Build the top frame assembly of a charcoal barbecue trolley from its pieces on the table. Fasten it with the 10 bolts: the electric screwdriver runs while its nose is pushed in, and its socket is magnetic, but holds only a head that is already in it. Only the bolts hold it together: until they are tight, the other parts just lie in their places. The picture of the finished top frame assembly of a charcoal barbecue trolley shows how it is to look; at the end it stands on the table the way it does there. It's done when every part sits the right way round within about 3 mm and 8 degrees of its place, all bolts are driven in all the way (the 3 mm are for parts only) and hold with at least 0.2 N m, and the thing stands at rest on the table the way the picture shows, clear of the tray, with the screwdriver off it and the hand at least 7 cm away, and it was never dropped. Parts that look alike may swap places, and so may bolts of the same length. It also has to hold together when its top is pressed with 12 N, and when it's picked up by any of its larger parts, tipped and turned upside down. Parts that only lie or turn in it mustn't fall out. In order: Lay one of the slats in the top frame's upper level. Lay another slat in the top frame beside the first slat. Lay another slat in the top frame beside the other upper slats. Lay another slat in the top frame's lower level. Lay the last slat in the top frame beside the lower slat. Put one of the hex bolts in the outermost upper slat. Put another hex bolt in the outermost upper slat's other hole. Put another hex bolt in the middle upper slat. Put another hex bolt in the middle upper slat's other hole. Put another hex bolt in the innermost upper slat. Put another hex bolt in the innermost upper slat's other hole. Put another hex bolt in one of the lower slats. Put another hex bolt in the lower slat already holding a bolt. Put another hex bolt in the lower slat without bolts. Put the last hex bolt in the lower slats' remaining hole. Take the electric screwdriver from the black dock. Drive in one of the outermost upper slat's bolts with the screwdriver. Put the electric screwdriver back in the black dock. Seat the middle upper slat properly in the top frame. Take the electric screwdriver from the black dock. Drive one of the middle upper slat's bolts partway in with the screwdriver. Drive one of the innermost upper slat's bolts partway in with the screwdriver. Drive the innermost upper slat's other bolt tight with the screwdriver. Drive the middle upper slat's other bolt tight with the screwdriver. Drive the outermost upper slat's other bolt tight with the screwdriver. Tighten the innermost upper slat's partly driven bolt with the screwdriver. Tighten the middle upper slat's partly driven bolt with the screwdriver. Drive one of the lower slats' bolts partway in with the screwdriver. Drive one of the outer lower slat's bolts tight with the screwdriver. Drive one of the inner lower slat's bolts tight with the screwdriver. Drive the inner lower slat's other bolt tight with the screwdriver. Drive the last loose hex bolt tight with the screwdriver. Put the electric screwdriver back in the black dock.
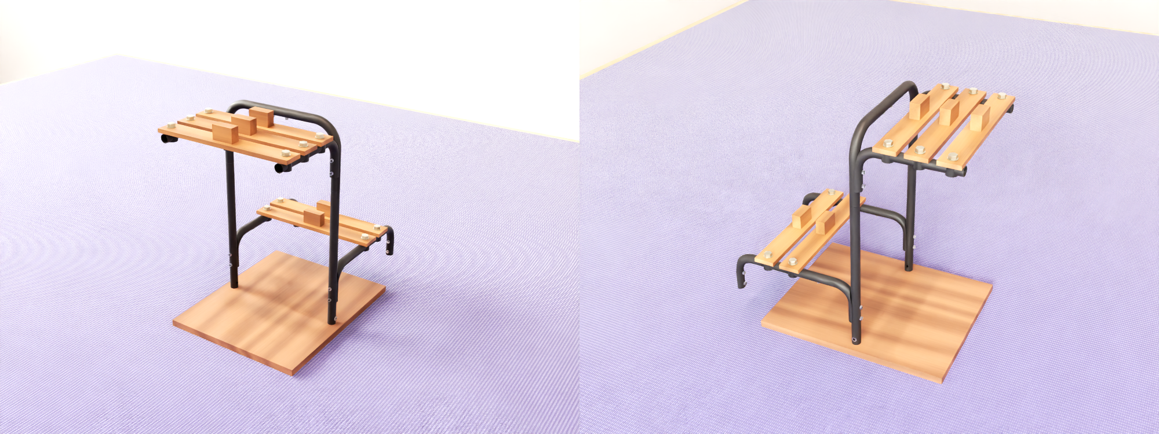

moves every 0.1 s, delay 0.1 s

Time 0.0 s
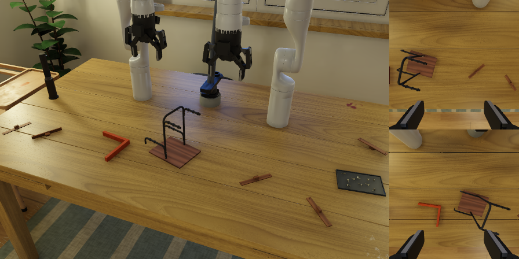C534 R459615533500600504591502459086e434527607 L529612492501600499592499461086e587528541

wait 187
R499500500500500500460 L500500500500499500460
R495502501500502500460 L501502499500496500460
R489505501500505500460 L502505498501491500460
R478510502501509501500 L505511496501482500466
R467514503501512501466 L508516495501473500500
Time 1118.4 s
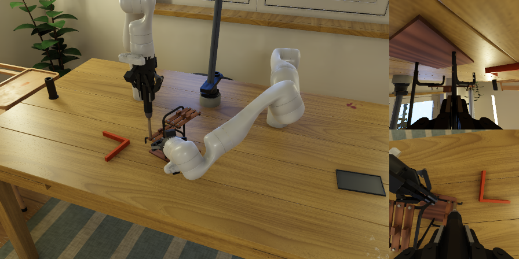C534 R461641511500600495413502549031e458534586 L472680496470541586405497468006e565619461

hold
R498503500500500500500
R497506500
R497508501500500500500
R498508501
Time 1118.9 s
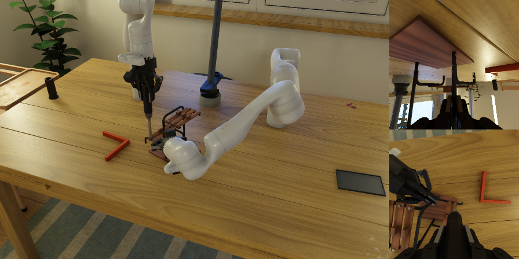C534 R461642511501600494413504549031e458534586 L472680496470541586405497468006e565619461

hold
R500506501
hold
hold
hold
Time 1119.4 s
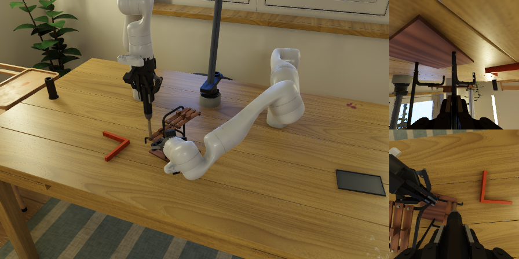C534 R461643511501600494413504549031e457534586 L472680496470541586405497468006e565619461

hold
R499506501
R499505501
R499502501
R499500501
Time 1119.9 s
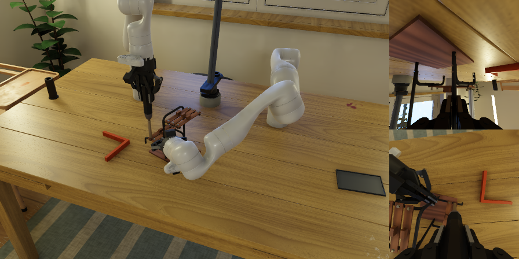C534 R461643511501600494413504549031e457534586 L472680496470541586405497468006e565619461

R499500501
hold
hold
hold
hold
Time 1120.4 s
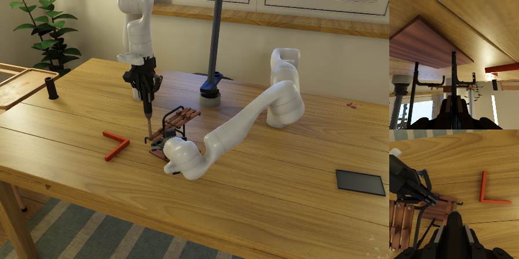C534 R461642511501600494413504549031e457534586 L472680496470541586405497468006e565619461

hold
hold
hold
hold
hold
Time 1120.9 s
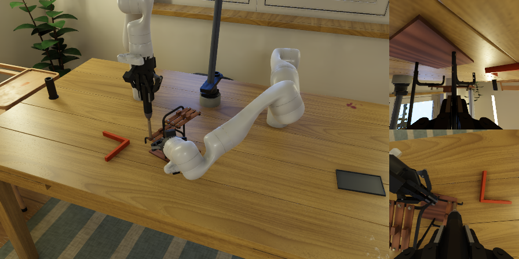C534 R461642511501600494413504549031e457534586 L472680496470541586405497468006e565619461

hold
hold
hold
hold
hold
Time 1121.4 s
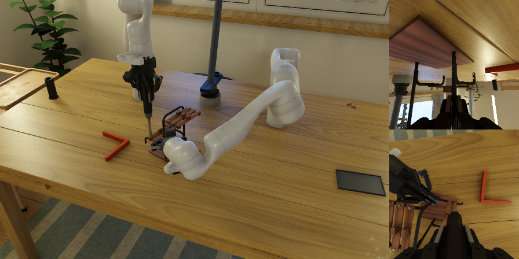C534 R461642511501600494413504549031e457534586 L472680496470541586405497468006e565619461

hold
hold
hold
hold
hold
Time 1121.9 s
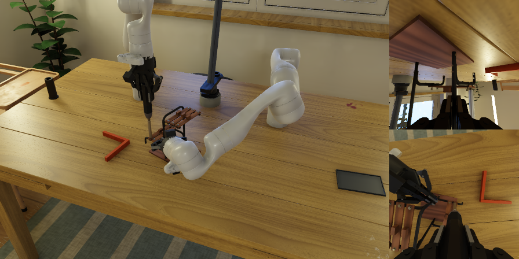C534 R461642511501600494413504549031e457534586 L472680496470541586405497468006e565619461

hold
hold
hold
hold
hold
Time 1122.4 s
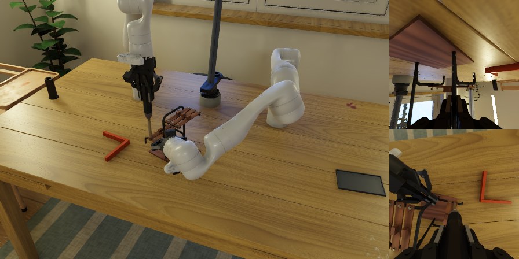C534 R461642511501600494413504549031e457534586 L472680496470541586405497468006e565619461

hold
hold
hold
R500501501501500502500
R500500501
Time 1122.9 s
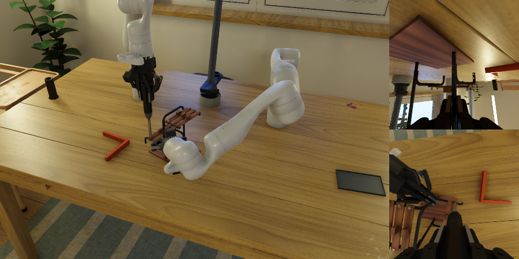C534 R461642511501600494413504549031e457534586 L472680496470541586405497468006e565619461

hold
hold
hold
R500501500
hold
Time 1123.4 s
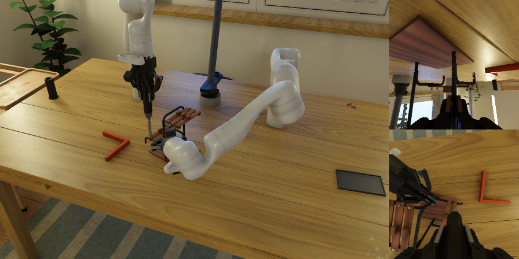C534 R461641512500600494413503549031e457534586 L472680496470541586405497468006e565619461

hold
hold
hold
hold
hold
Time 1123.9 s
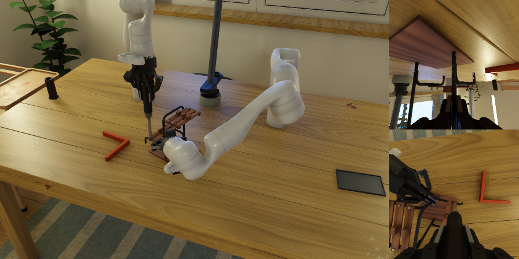C534 R461641512500600494413503549031e457534586 L472680496470541586405497468006e565619461

hold
hold
hold
hold
hold
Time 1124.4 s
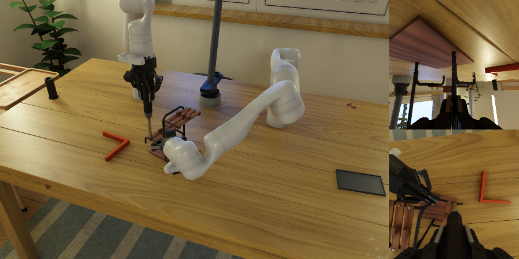C534 R461641512500600494413503549031e457534586 L472680496470541586405497468006e565619461

hold
hold
hold
hold
hold
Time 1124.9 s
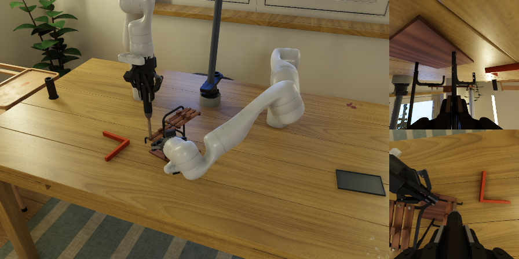C534 R461641512500600494413503549031e457534586 L472680496470541586405497468006e565619461

hold
hold
hold
hold
hold
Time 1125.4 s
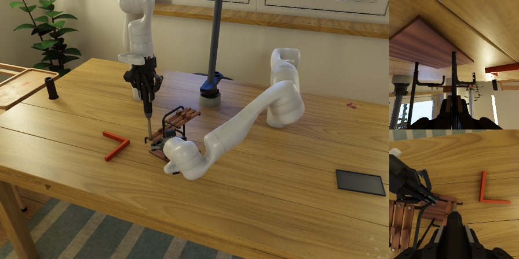C534 R461641512500600494413503549031e457534586 L472680496470541586405497468006e565619461

hold
hold
R499500500501500501500
R499500499502500501500
R500500498
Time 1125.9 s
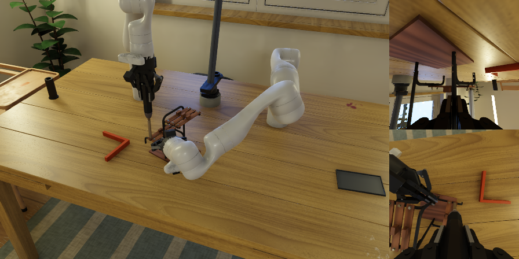C534 R461641512500600494413503549031e457534586 L472680496470541586405497468006e565619461

hold
hold
hold
hold
hold
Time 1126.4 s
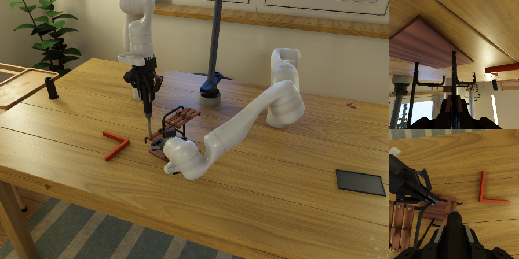C534 R461641511500600496413502549031e458535585 L472680496470541586405497468006e565619461

hold
hold
hold
hold
hold
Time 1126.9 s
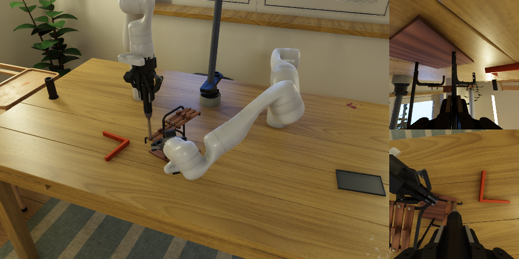C534 R461641511500600496413502549031e458534585 L472680496470541586405497468006e565619461

hold
hold
hold
hold
hold
hold
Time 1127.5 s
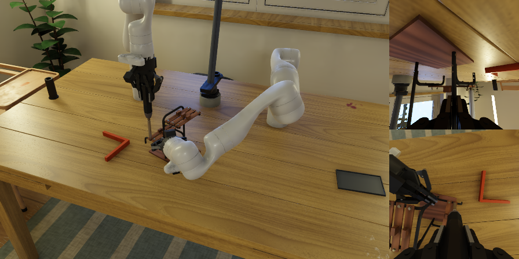C534 R461641511500600496413502549031e458535585 L472680496470541586405497468006e565619461

hold
hold
hold
hold
hold
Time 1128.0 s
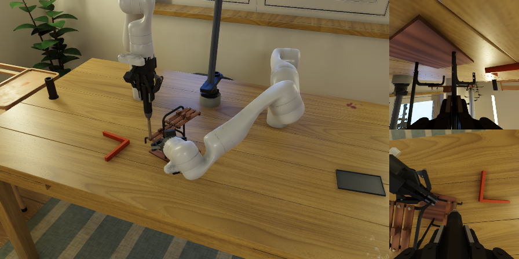C534 R461641511500600496413502549031e458534585 L472680496470541586405497468006e565619461

hold
hold
hold
hold
R499501500
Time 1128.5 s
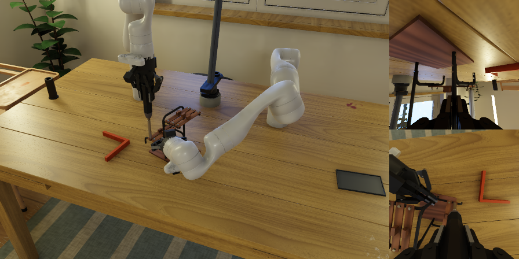C534 R461641511500600496413502549031e458534585 L472680496470541586405497468006e565619461

R499503500
R499506500501500500500
R500508500
R500508500
hold
